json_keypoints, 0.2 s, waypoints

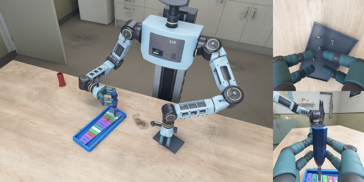R 417 -169 159, 17 99 -4, 99 -17 0, 21, tips 19 -17 128, 19 20 131, -19 21 131, -19 -17 129. L 437 160 8, -1 6 -100, -100 -8 0, 14, tips 18 15 109, 19 -15 109, -19 -15 109, -19 15 109. Base. Camera 1144 276 987, -68 -29 -67, -42 91 3
{"right": {"points": [396.6, -287.4, 164.2, 396.4, -165.7, 159.0, 436.8, -172.6, 158.9], "thumb": [18.8, -17.1, 128.5], "index": [18.6, 20.0, 130.8], "middle": [-18.6, 20.7, 130.7], "ring": [-18.6, -17.1, 129.1]}, "left": {"points": [438.2, 152.6, 127.9, 420.4, 158.7, 8.2, 454.0, 161.5, 8.1], "thumb": [18.4, 15.2, 108.7], "index": [18.6, -14.7, 109.1], "middle": [-18.6, -15.1, 109.4], "ring": [-18.6, 14.7, 109.1]}, "base": [0.0, 0.0, 0.000]}

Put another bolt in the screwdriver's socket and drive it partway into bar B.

{"right": {"points": [396.5, -287.5, 164.0, 403.6, -167.1, 158.7, 429.4, -171.5, 158.5], "thumb": [18.7, 4.9, 118.4], "index": [18.6, -18.2, 107.8], "middle": [-18.6, -17.3, 108.1], "ring": [-18.6, 17.3, 108.5]}, "left": {"points": [438.2, 152.5, 128.0, 420.3, 158.6, 8.3, 454.0, 161.4, 8.2], "index": [18.6, -15.2, 109.0], "middle": [-18.6, -15.2, 109.3], "ring": [-18.6, 14.5, 109.0]}}
